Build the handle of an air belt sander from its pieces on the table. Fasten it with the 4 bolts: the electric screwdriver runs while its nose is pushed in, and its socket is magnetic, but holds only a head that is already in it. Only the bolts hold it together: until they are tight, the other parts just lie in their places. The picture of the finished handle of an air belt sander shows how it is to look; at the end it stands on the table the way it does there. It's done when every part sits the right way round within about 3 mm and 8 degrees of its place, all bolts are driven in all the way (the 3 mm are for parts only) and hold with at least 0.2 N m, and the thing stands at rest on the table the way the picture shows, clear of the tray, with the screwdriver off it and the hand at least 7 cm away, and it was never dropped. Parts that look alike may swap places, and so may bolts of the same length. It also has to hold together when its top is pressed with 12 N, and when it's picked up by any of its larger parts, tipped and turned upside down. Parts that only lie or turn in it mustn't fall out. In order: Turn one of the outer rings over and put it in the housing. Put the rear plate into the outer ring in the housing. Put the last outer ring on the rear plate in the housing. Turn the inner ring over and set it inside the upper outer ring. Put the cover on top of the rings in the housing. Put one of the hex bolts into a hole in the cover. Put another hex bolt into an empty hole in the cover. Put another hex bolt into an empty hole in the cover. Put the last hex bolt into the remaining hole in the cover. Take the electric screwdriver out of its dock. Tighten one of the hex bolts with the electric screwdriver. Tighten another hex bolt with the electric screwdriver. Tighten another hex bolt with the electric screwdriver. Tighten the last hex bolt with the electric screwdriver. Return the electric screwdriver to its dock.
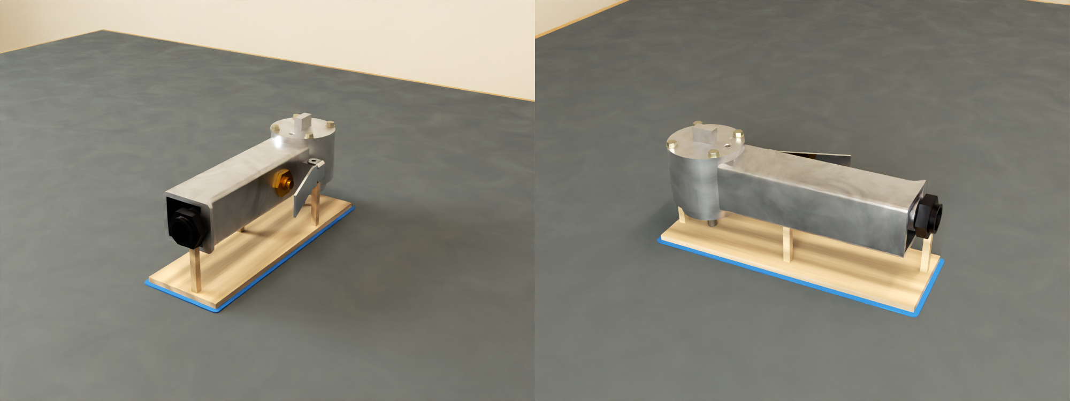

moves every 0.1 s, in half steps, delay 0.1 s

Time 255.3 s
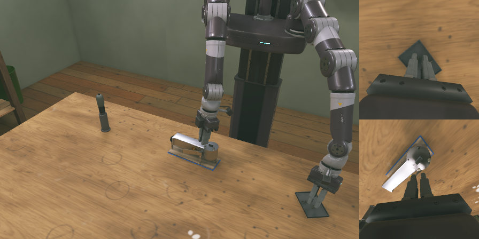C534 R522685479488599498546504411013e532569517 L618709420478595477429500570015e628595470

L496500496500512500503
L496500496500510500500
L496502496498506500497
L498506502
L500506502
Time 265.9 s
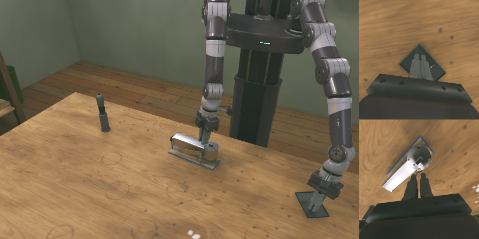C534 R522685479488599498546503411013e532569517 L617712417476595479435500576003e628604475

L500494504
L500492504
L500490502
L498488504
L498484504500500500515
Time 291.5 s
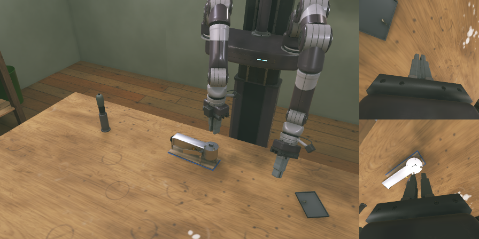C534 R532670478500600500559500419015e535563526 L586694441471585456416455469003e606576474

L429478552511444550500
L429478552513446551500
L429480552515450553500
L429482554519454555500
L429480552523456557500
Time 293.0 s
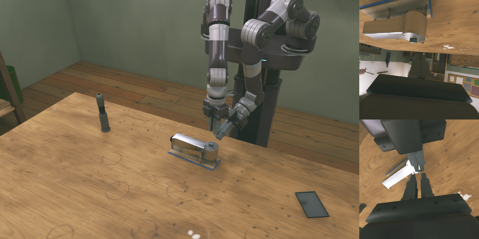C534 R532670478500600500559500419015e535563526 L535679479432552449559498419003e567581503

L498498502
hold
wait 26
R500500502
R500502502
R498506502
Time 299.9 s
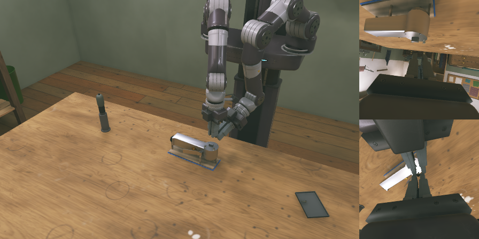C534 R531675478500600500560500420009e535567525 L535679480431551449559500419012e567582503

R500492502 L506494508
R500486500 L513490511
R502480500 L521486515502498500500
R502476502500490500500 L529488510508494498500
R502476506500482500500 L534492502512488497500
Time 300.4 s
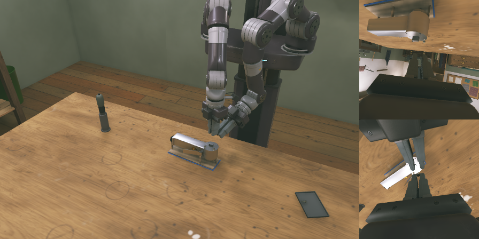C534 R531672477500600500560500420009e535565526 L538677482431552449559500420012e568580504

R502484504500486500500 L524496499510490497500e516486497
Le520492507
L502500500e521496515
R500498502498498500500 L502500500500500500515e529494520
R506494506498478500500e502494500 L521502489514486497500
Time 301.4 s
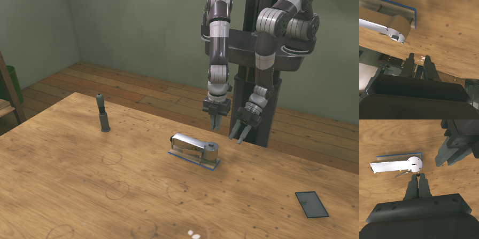C534 R534668479502600499594498466009e536560528 L554681473452573451584520449027e579570498

R513522509498416498500 L568522456544442494500
R513530509498416500500 L568524456544440494500
R511538509496416500500 L568524456544440492500
R511540509494420500500 L566522456542440492500
R509542510496430500500 L566522456540438492500
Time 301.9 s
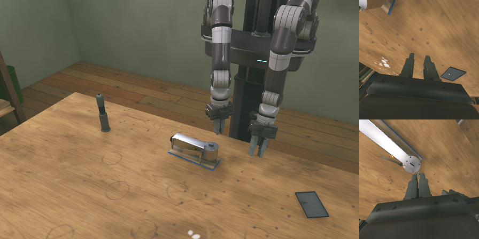C534 R537675481503600498589498546009e537565527 L573688460481593469597523511027e589566487

R508540508496444500500 L566520454538438492500
R506534506496464500500 L564518453536438498500
R502528506498480500500 L562516453530440508500
R502520506 L558516453525440517500
R502510502 L553516449519438527500
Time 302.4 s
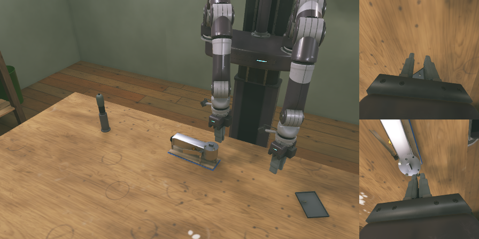C534 R539686482504600497560500580009e538572525 L591694446493600497573507568027e603573475

R500504502 L551516447518440533500
R500500504500498500500 L553516447516442533500
R498498504 L550520453516446531500
L540524462513456527500
L527526473509468520500
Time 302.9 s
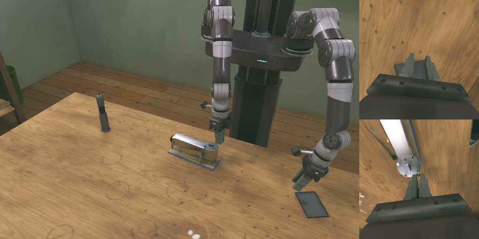C534 R540688483504600497558500581009e538574525 L606700432464593504522504597027e625589469

L515528485505480512500
L506522496502492506500
L500516500
L498508502
L498502504
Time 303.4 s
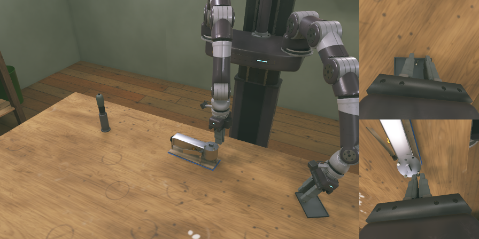C534 R539688483504600497558500581009e538574525 L610706427453588503506499600027e632602470

hold
hold
hold
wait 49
R500502502496500500500
R500504504492500502500
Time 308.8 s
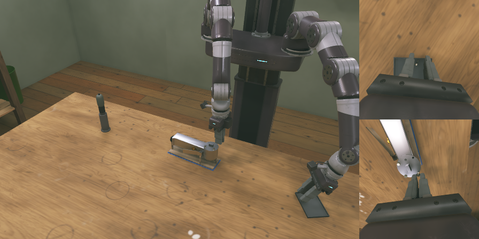C534 R540688482504600497558500581009e538574525 L610707427453588503506500600027e632602470

R498504504492500502500
R500504502
R500504502498500500500
R498502502
R498502502
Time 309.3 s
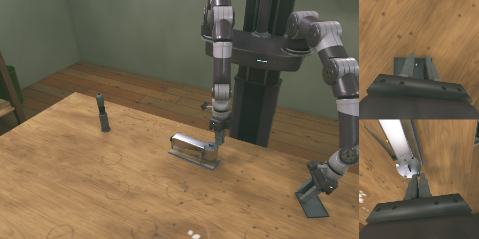C534 R540689483503600493559504581009e538574526 L610707427453588503506500600027e632602470

hold
R500498500
R502498500
hold
R500498504
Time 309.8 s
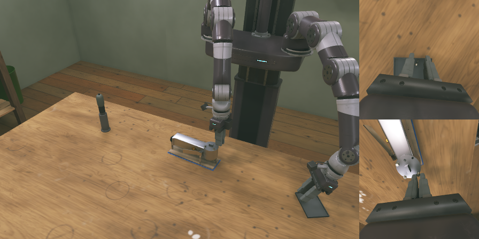C534 R540690482503600492559505581009e538575526 L610707427453588503506500600027e632602470

R498498504
R496500504
R496500502
hold
hold
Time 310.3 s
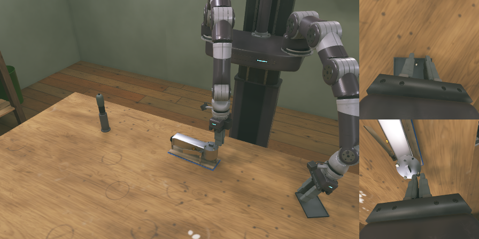C534 R539690483503600492559505581009e538575526 L610707427453588503506500600027e632602470

R500498502
hold
R502498504
hold
R498500502
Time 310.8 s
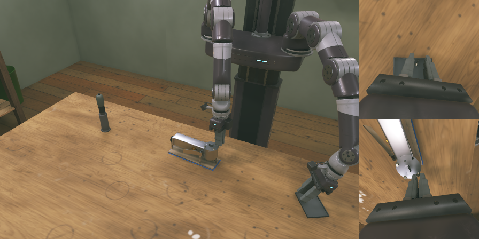C534 R540690483503600492559505581009e538575526 L610707427453588503506500600027e632602470

hold
R498500500
hold
R500500500
hold
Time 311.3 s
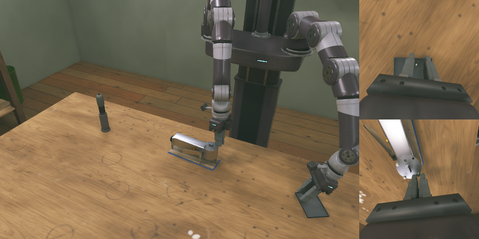C534 R540690482503600492559505581009e538575525 L610707427453588503506500600027e632602470

R500500502
R498502504
R498504504
hold
hold
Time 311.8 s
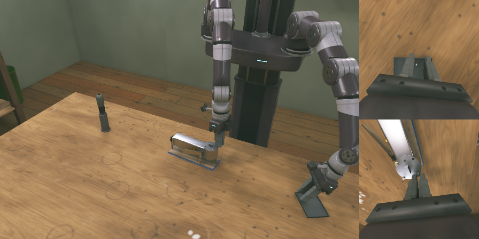C534 R540691482503600492559504581009e538576525 L610707427453588503506500600027e632602470

hold
hold
hold
R500498502500500500514
R500498502500500500504
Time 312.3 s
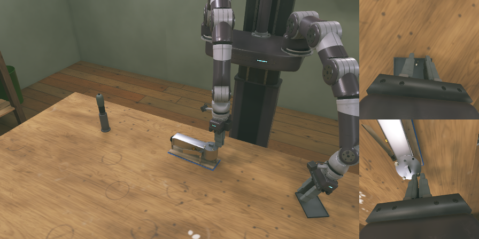C534 R540691482503600492559505581011e538576525 L610707427453588503506500600027e632602470

hold
hold
hold
hold
R498496502
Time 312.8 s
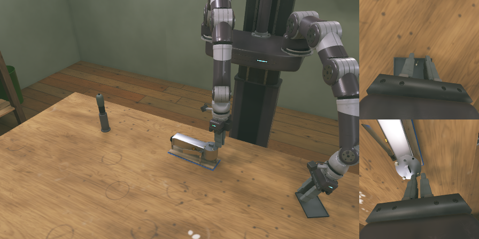C534 R540691482503600493559504581013e538576525 L610707427453588503506500600027e632602470

R498492502
R500486504
R500478504
R500474502
R500478502
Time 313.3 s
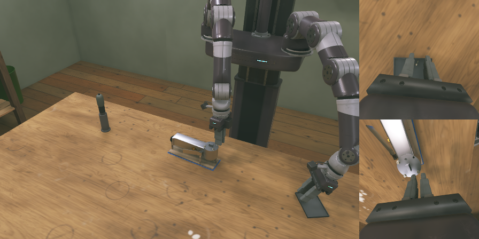C534 R540688482503600492559505581013e538573526 L610707427453588503506500600027e632602470

R500486502
R498494502
hold
hold
hold
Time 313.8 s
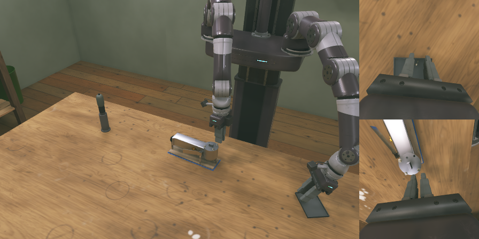C534 R540686482503600493559504581013e538571526 L610707427453588503506500600027e632602470

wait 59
L500498502500498500497
L498500502
L496504504498500500497
L496508504
L498508502500498500497
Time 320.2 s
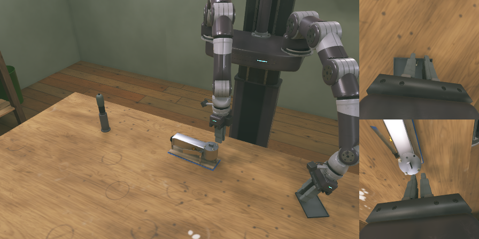C534 R540686482503600493559504581013e538571526 L610708427453588502505500600021e632603470

L498508502
L500508504498500500497
L500508504
L500508502500500500497
L500506502
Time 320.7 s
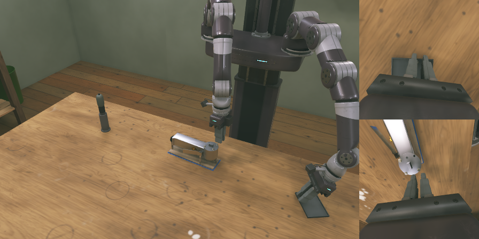C534 R540686482503600493559504581013e538571526 L610711428453588501504501600015e632606471

L500504502
L500504504
hold
L500500502
hold
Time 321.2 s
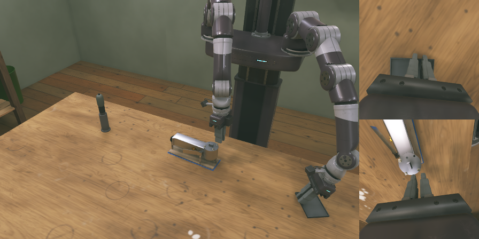C534 R540686482503600492559504581013e538571526 L610712428453588502504500600012e632608471

L500498502
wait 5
L498498502500500500497
L498498502500500500507
L500498502498500498497
hold
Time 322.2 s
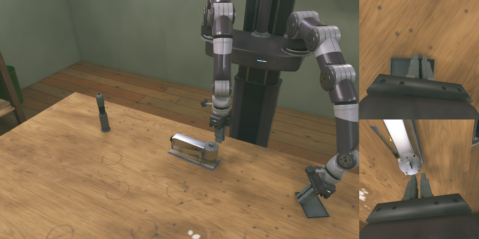C534 R540686482503600493559504581013e538571526 L610712427453588502504500600009e632608471

L498498502500500500500
L498498502
hold
hold
hold
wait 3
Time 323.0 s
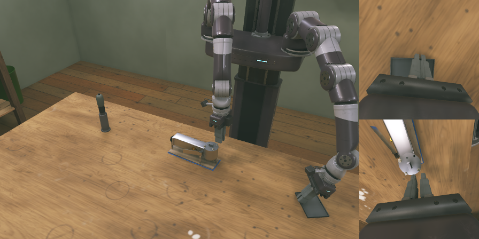C534 R540686482503600493559504581013e538571526 L610712427453588501504501600004e631608471

R500498502500500500505
R498496502500506500500 L500494504
R498492502502514498500 L500490504
R496486500504530496497 L500480504
R494480498504546496500 L498470504
R490474499506562496500 L494462506498504498500
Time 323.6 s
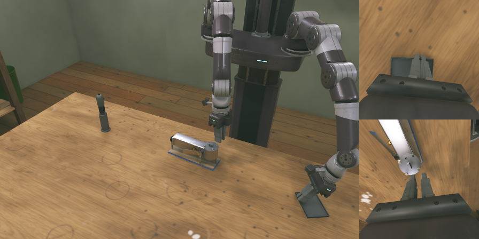C534 R539684482503600494568502573015e538570526 L610711428453588501504501600004e632605471

R488468499510576493500 L487460513496512492500
R488466499512582493500 L475462523493522486500
R486468497512582495500 L464470532489534479500
R486468495512582497500 L454476540485544473500
R488466495512584497500 L447480549484554469500
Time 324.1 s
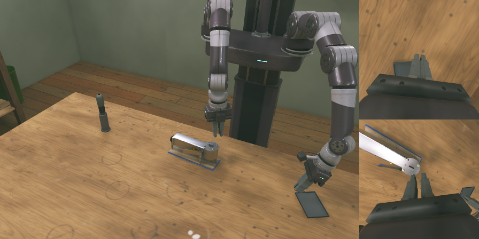C534 R537677481505600499598495519015e535565525 L606702431461592502517505599004e625590469

R490466497512582497500 L443480553484558467500
R490468497512582499500 L441478551482560469500
R492476496512576501500 L439478549481562473500
R492486498510562501500 L439480549479564479500
R494498498508544500500 L436478547475564489500
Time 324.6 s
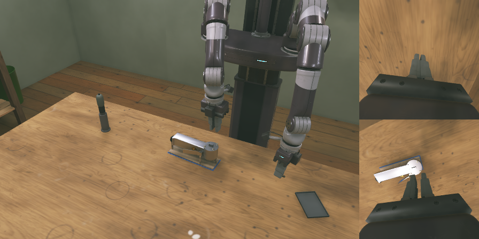C534 R533668479509599505577497437015e533561524 L590696445492600497571508570004e602575475

R496508498504528500500 L434478546470564500500
R498514500502516500500 L432478544468562504500
R500512500 L428478546468562506500
R500508502 L424478546466564506500
L424476546464564506500
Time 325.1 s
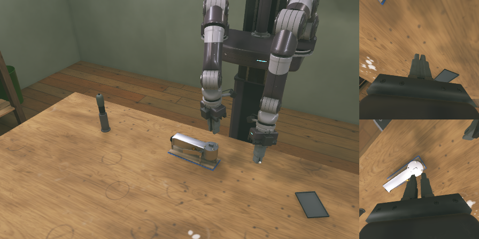C534 R532670478510599508559500419015e532564523 L573691456488596476596517520004e587568486

L428474546462562506500
R500498502 L428474548462562506500
L428476548460560506500
L428476546458558506500
L434478544462552506500
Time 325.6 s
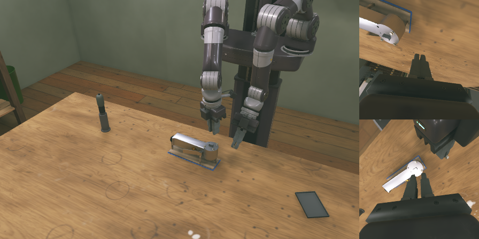C534 R532671478510599508559500420015e532565523 L550683470460581458585516450004e577568499

L444482539466542506500
L458486530472532505500
L473490519482520505500
L486494509492510502500
hold
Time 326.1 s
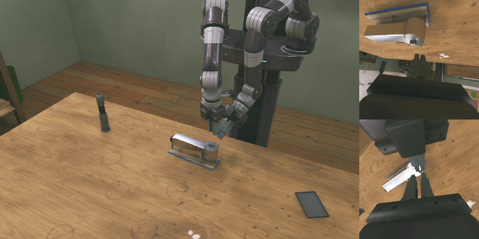C534 R532671478510599507559500420015e532565522 L536679480441566454561500421004e571572507

L500498500
hold
R500498502
hold
L502498502498502500500
hold
L500500502500500500500
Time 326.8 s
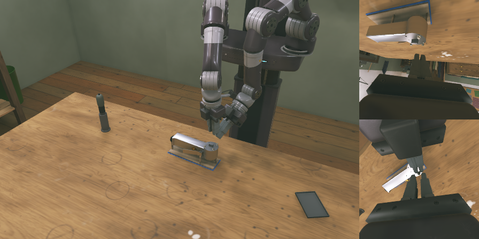C534 R532671478510599507559500420015e532565523 L536679480440566455559499419004e571572507

hold
hold
L502498502
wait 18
R500500502
R500504502
